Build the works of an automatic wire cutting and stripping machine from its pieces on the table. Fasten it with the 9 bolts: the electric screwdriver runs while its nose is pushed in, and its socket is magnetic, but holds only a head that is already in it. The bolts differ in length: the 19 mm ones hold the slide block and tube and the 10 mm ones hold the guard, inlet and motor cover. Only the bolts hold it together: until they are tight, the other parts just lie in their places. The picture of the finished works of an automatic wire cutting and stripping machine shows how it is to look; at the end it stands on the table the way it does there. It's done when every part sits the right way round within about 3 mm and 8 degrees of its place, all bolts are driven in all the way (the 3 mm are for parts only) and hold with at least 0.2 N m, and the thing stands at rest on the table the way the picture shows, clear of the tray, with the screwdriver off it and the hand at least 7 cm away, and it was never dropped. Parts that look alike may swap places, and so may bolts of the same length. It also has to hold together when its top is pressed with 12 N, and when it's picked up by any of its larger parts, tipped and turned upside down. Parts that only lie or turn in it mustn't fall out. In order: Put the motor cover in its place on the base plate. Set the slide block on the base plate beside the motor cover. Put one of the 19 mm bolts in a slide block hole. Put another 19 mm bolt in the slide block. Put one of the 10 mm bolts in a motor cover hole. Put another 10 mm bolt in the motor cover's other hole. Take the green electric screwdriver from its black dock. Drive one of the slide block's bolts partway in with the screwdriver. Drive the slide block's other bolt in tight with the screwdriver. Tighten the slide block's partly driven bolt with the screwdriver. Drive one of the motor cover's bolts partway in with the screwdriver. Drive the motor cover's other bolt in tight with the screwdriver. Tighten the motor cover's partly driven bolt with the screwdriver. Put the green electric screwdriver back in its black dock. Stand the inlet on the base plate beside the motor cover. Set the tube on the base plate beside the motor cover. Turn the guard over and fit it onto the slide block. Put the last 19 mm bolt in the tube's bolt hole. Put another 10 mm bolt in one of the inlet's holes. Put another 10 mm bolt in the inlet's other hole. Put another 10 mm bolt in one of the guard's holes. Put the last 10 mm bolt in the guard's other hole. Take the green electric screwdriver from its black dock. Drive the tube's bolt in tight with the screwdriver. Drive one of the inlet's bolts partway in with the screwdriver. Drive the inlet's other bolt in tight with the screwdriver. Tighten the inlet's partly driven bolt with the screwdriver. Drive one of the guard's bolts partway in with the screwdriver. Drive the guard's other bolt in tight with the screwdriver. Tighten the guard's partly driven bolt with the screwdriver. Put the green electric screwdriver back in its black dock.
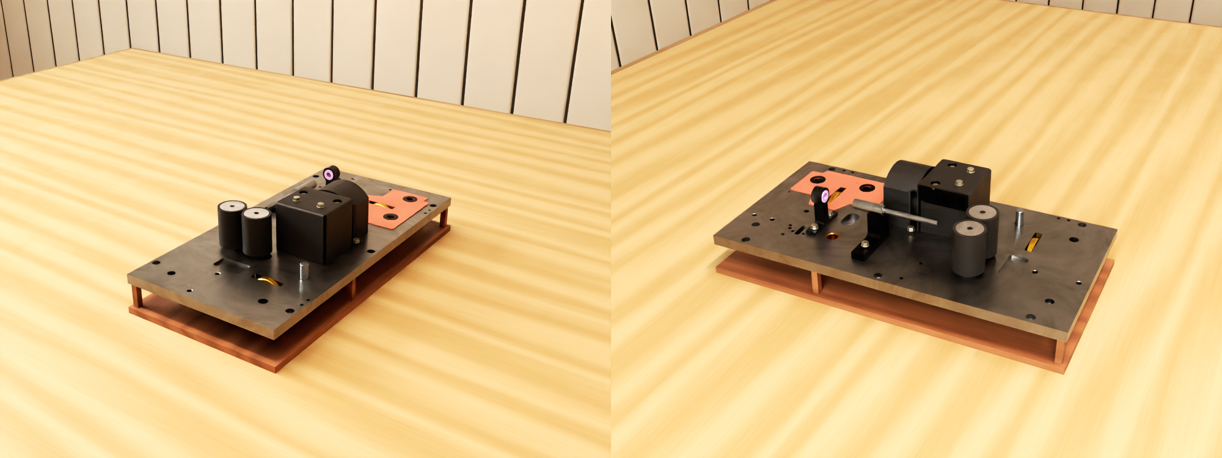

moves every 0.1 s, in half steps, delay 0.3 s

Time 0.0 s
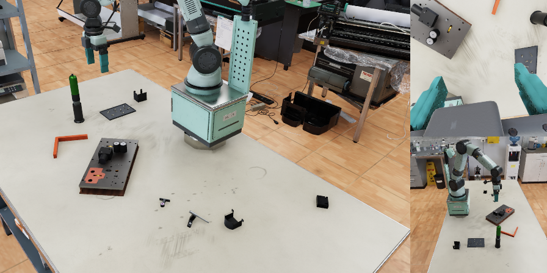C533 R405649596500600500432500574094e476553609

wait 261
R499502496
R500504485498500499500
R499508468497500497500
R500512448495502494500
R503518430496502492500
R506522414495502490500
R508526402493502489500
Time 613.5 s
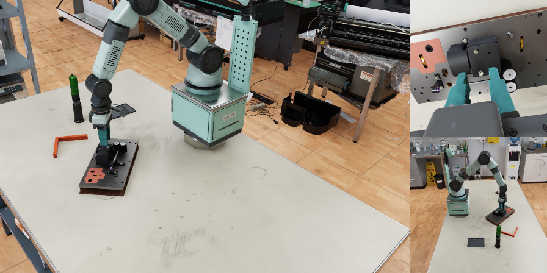C533 R417705551501600500503500600032e451577577

R501514503501500509500
R501516503501500509500
R501512503500500506500
R502508501
R500504500499500502500
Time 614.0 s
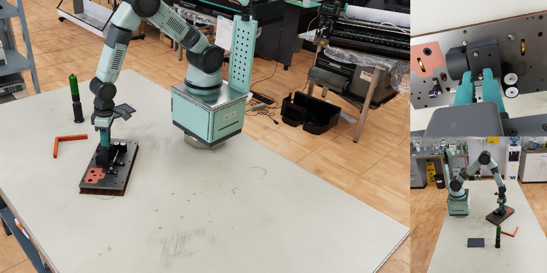C533 R417708552495600501503499600014e453578574

R500502500499500502503
hold
hold
R500498500500500500495
hold
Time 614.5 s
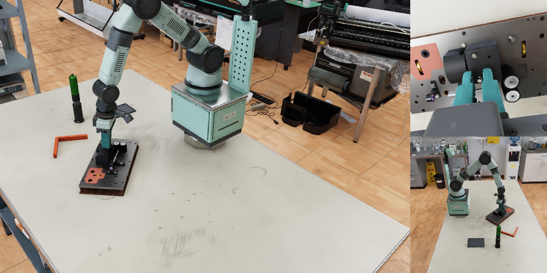C533 R417710552492600500503500600017e453579572

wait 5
R498502499
R498506499
R500508500
R500508500
R500506500
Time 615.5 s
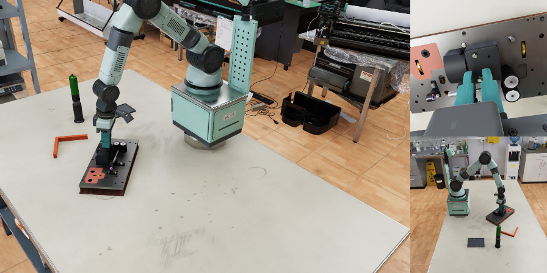C533 R417710552492600500503500600012e453579572

R498506499
hold
R500502500
hold
hold
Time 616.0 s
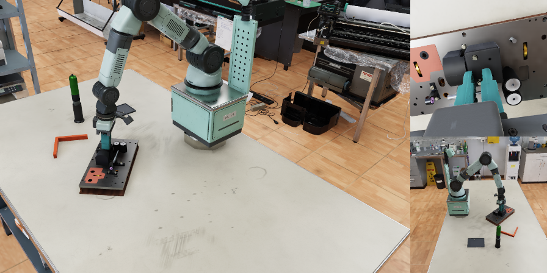C533 R417712552492600500503500600012e452580571

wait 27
R500500500500500500496
hold
R500500500500500500496
R500500500500500500497
hold
hold
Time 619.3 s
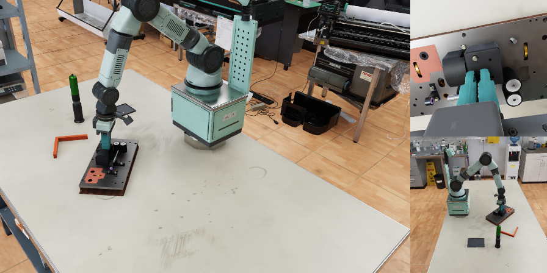C533 R417712552492600500503500600007e452580571

R500500500500500500504
hold
hold
hold
hold
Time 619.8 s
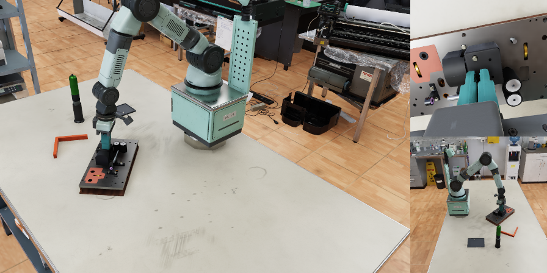C533 R417712552492600500503500600006e452580571

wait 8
R500498500
R500494500
R500490500
R500490500
R501488498
R501490498
R500492500
hold
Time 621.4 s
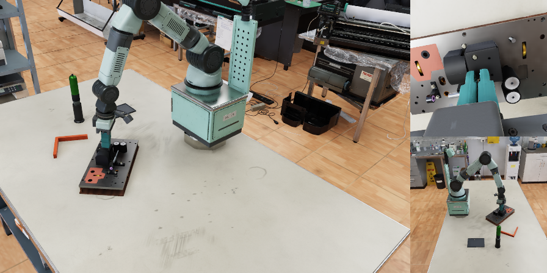C533 R417710552492600500503500600006e453579572

R502498501
hold
hold
hold
hold
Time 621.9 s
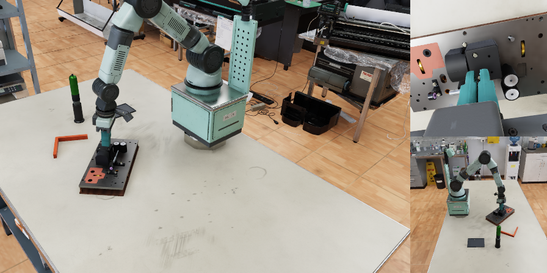C533 R417708552492600500503500600006e454578573

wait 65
R494500500
R489500503501500498500
R477500505500500494500
R466500508500500492500
R460500508500500492500
R458502508498500493500
R462508507500500494500
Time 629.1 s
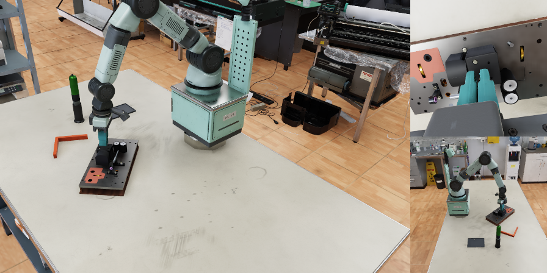C533 R413708553495600501503500600006e452579574

R469514505499500496500
R480522504
R491526503
R497522501
R498516499
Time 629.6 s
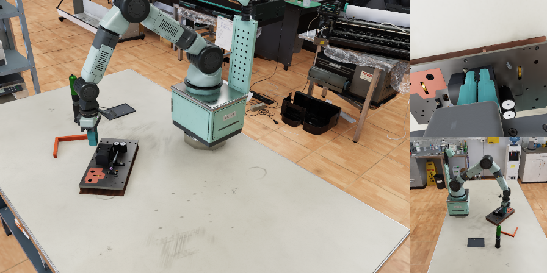C533 R404711554500600500503500600006e444584579

hold
hold
hold
hold
hold
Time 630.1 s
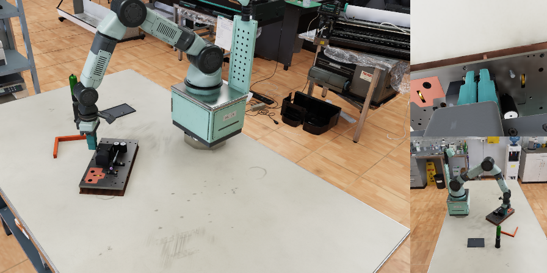C533 R403715554500600500503500600006e441588578

hold
R502500501
hold
R503500499
R503500499
R504500499
hold
R502502501
R502502501
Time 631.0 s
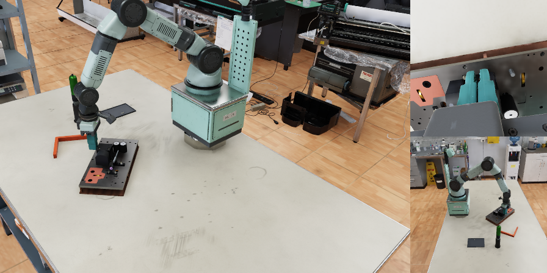C533 R404715554500600500503500600006e441587578

hold
R503500499
hold
hold
hold
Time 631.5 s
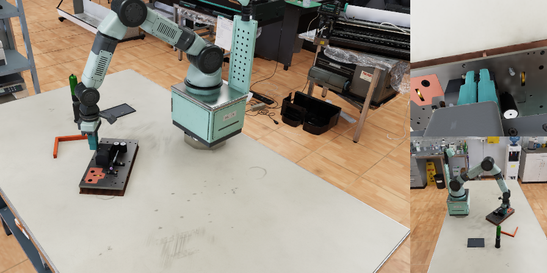C533 R404715555500600500503500600006e441587578

hold
hold
hold
hold
hold
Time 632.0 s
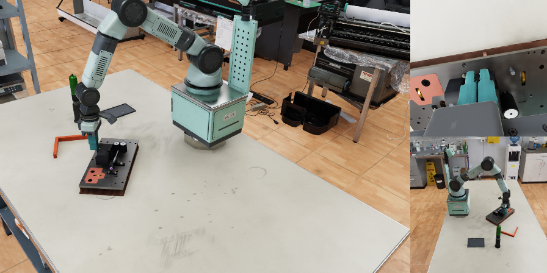C533 R405715554500600500503500600006e442587578

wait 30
R497498501
R496496501
R496488501501500498500
R498480499
R506474502e509480511
R518472503
R532478504498500499500
R545488504496500499500
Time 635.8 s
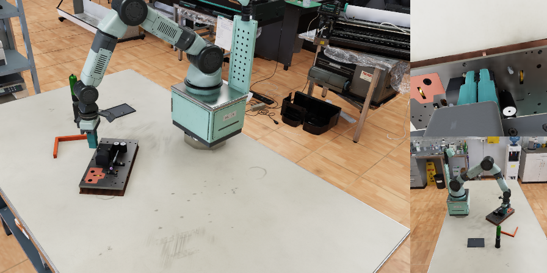C533 R404713554501600500503500600006e442586579

R544498506
R537504508499500497500
R525506506
R514504502
R508504500
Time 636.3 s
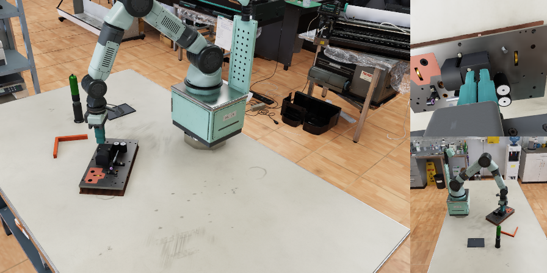C533 R413708556501600498503502600006e447579581

hold
hold
hold
hold
hold
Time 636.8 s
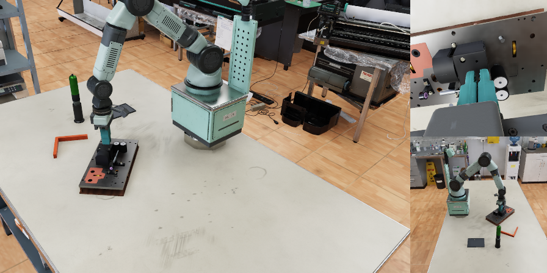C533 R417709556502600498503502600006e447579581

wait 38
R500502500
R500504500
R500506500
R500506500
hold
R500502500
R500502500
R500502500
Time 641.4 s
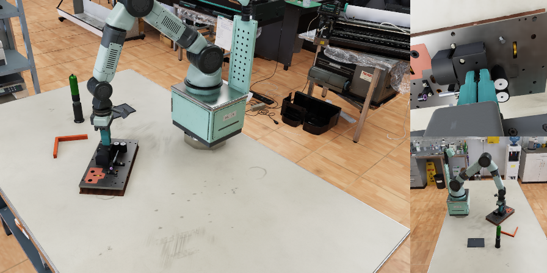C533 R417711556502600498503502600006e447580580

R500502500
R500502500
R500502500
R500502500
R500504500
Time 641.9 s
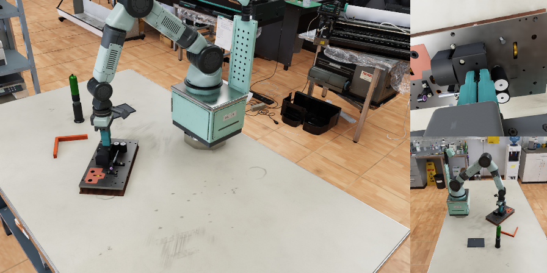C533 R417711556502600498503502600006e446580580

R500504500
R500504500
hold
hold
hold
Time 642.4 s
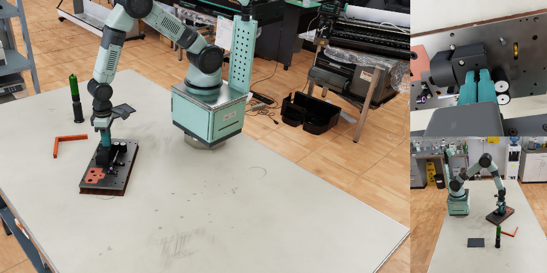C533 R417712556502600498503502600006e446581580

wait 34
R500500500499502502515
R500500500499500502506
R500500500500500500500
hold
hold
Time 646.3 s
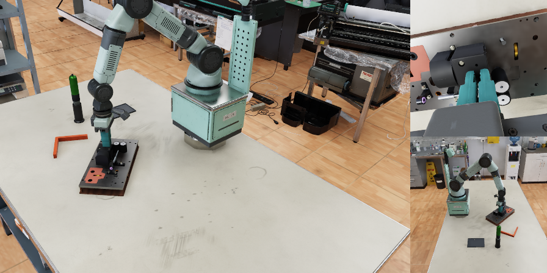C533 R417712556502600498503502600015e446581580

hold
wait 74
R500496500
R500490500500500500504
R500480500
R499468502500500500503
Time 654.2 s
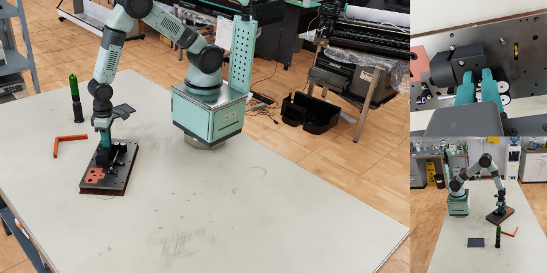C533 R417712556502600498503502600012e446581580

R494458511500504500500
R489454522500508500500
R479462540500516500503
R472470556500522500505
R466480575500528500500
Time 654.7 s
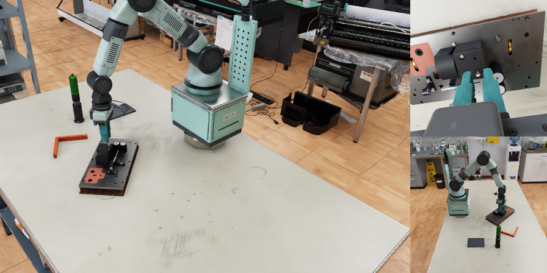C533 R416704558502600498505502600015e449576582

R465490585501532498500
R464496596503536499500
R467500597502536501504
R474502597500536500500
R478504596500536500500
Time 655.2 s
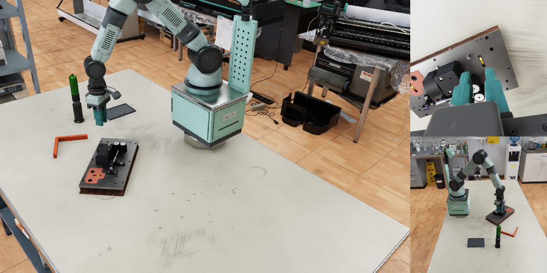C533 R408698576502600498528502596020e450571593

R482508597502536501500e486504550
R488510597502534501504
R494512599502534501500
R499514598502534501500
R503518597500534500500
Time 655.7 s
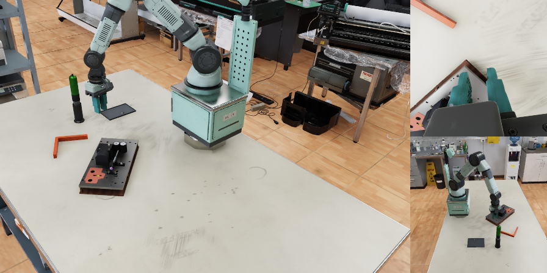C533 R402699602501600498559501581028e446572605

R509522599500536500503
R516526597502534501500
R520528596503534499500
R524532596501534498500
R528532591500534500504
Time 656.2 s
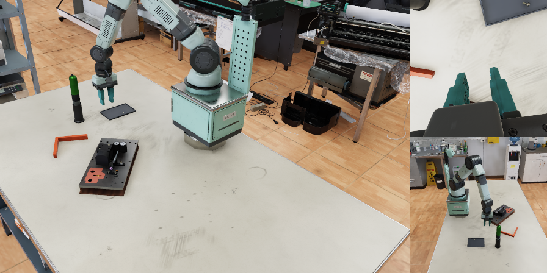C533 R402704629500600499582501558031e443574619

R527534580502530501500
R525538569502526501500
R518544550502520501500
R511546531500512500500
R506544514500506500500
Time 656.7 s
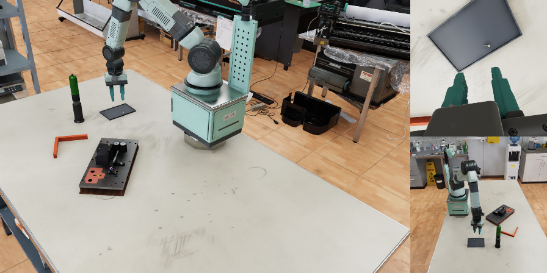C533 R409713652500600499595500531035e440580633

R502538507
R499528502
R500518500
hold
hold
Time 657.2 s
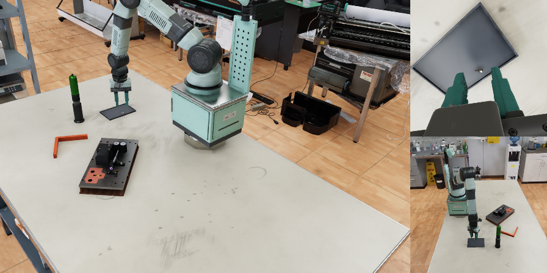C533 R412724658500600499597500523035e436588642

hold
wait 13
R500500500500500500503
R500504500
R500506500500498500492
R500512500500494500500
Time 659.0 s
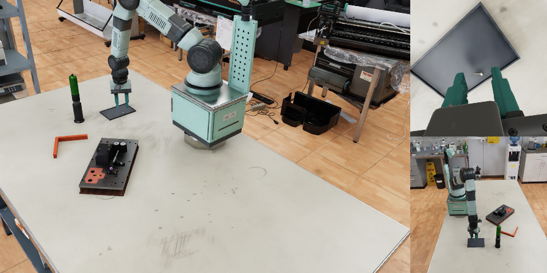C533 R412726658500600500597500523035e435590642

R498518499500490500482
R499522497500490500500
R499522497500490500500
R500518500500492500500
R500512500500494500500
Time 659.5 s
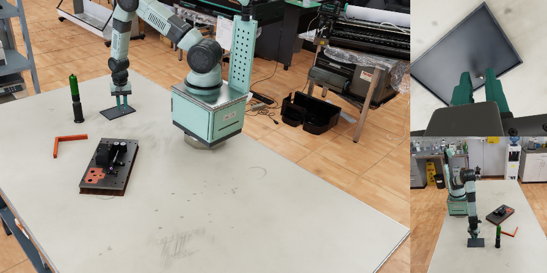C533 R411729658500600500596500528020e434592643

hold
R498502499500500500503
hold
R500500500
R500498500500500500495
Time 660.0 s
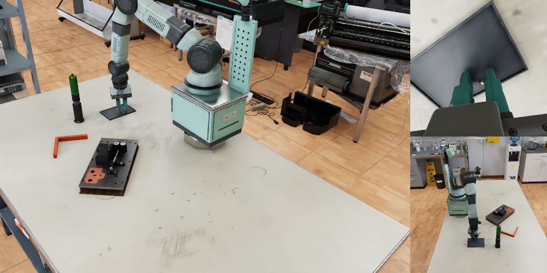C533 R411732658500600500594500533020e432595645

hold
R500500500
hold
hold
hold
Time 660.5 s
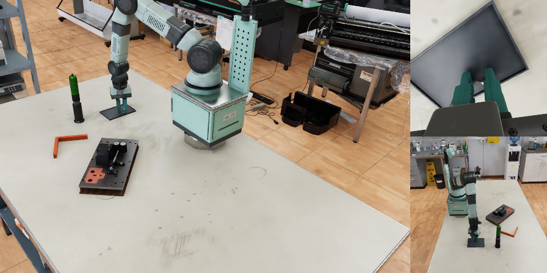C533 R411732658501600500594500533018e432595645

hold
R500502500
R500504500
R500506500
R500508500
R500508500
R500508500
R500500500
hold
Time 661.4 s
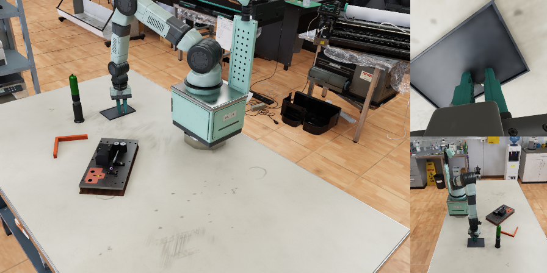C533 R411733658501600500594500533018e432597645

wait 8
R502500501500500500497
hold
R500500500
R500500500500500500497
hold
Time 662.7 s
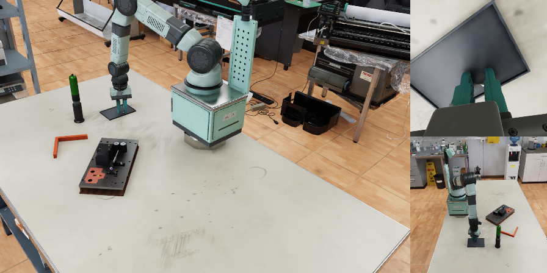C533 R411733658500600500594500533018e432597645

R500500500500500500497
hold
R500500500500500500497
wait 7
R500496500
R498492499
R497488503500502500500
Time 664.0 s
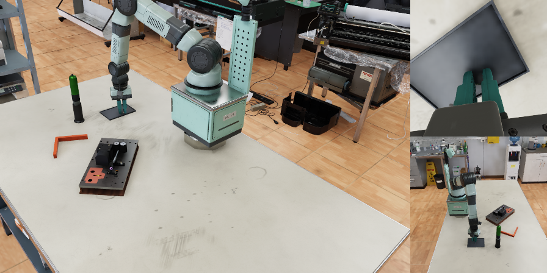C533 R411733658501600500594500533013e432597645

R494486505500506500500
R489488507500508500500
R487494508500510500500
R489502509500512500500
R491510508500510500500
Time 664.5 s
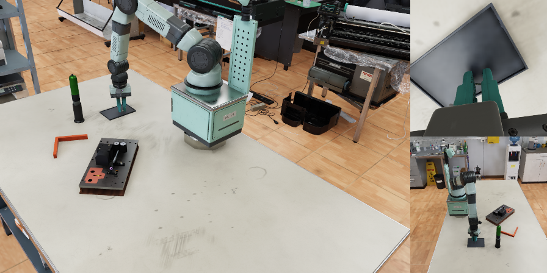C533 R410731658500600500595500531013e433595644

R494512505
R497508501
R500504500
R500502500
hold
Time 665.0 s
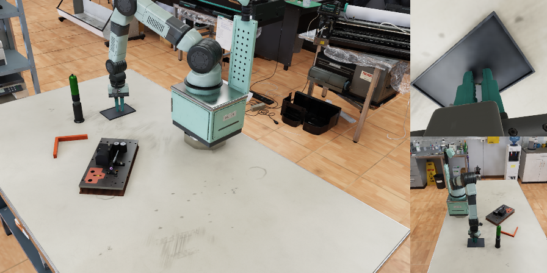C533 R408732660500600500597500524013e432596644

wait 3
R500502500
R500504500
R500506500
R500506500
R500506500
R500500500
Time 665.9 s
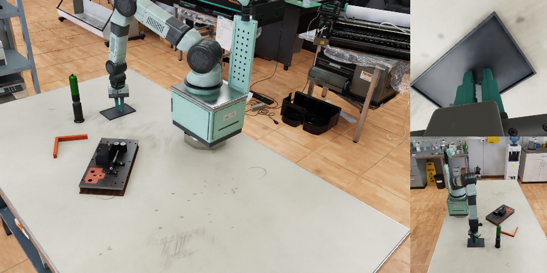C533 R408733660500600500597500524013e431597645

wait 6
R500500500500500500505
hold
hold
hold
hold
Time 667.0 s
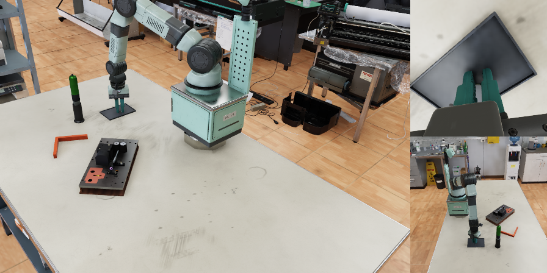C533 R408733660500600500597500524015e431598645

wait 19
R500500500500500500505
R500496500
R498490499499502502504
R498480499499508504500
R501470498498514508500
R503458499493522515500
R502448501490532520503
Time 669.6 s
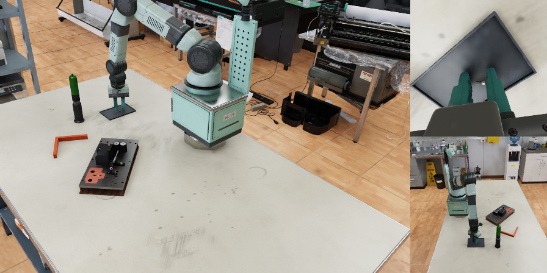C533 R408732660499600499597501522023e432597645

R501442498486538525500
R499440497485542527500
R500444500481544528500
R501450498479544527500
R503456499476544528500
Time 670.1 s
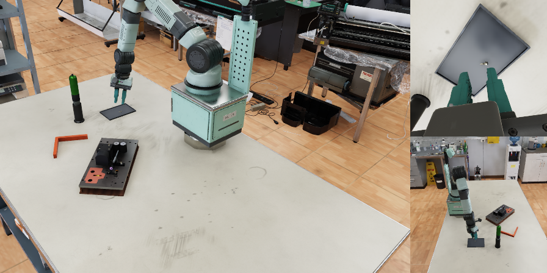C533 R408719660482598494598518495025e444586655

R501464496473540525500
R501472498471540525504
R503482499469540526500
R503490499467538525500
R501496498465534525500
